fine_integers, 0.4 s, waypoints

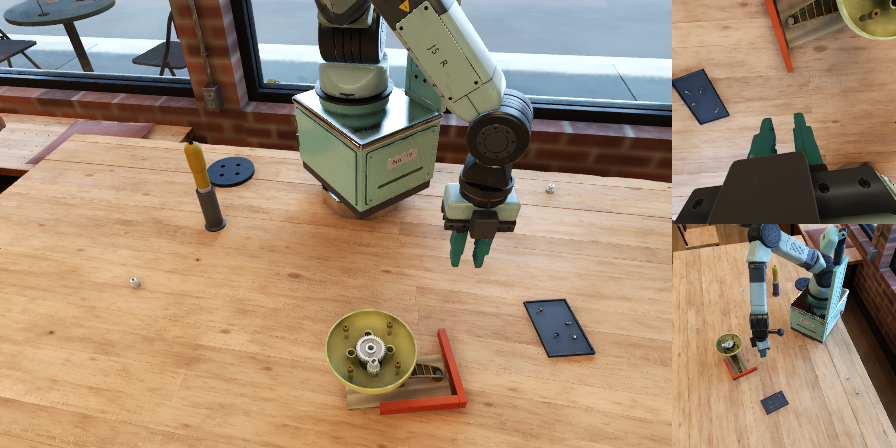R 84 390 168, 2 0 -100, 79 -61 2, 24. Camera 496 680 667, -39 -63 -67, -83 55 -4
8398,39023,16785,28057,13864,290,2420

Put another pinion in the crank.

-7748,35352,14362,26175,17286,212,2419
